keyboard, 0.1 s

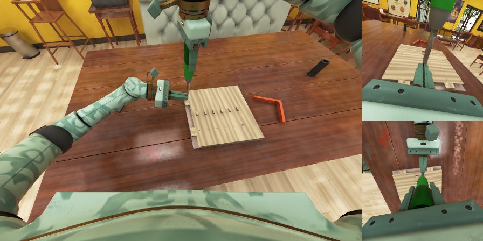R 27 237 345, 0 100 -1, -26 1 97, 37. L 17 394 345, 98 22 1, 1 0 -100, 2. Base. Head 0 60. Camera 499, 0 87 50, 100 0 0

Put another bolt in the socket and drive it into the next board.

R> r2 x17 L> x1
